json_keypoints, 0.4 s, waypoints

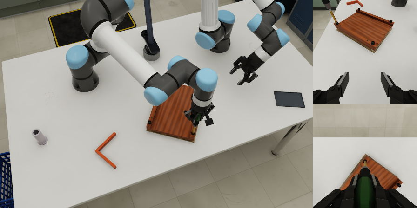R 597 -5 200, -2 1 -100, 0 -100 -1, 28. L 419 310 138, 0 -64 -77, -100 0 0, 71. Camera 1102 -385 1228, -52 19 -83, 35 94 0
{"right": {"points": [599.2, -6.0, 320.1, 596.8, 18.8, 200.4, 596.9, -29.0, 200.0]}, "left": {"points": [418.8, 387.0, 230.1, 373.9, 309.9, 137.9, 464.6, 310.1, 138.2]}}

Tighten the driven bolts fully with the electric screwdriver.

{"right": {"points": [599.1, -7.0, 314.0, 596.9, 4.9, 194.2, 596.9, -15.1, 193.9]}, "left": {"points": [419.7, 386.5, 230.3, 375.0, 309.6, 138.1, 464.9, 309.8, 138.1]}}
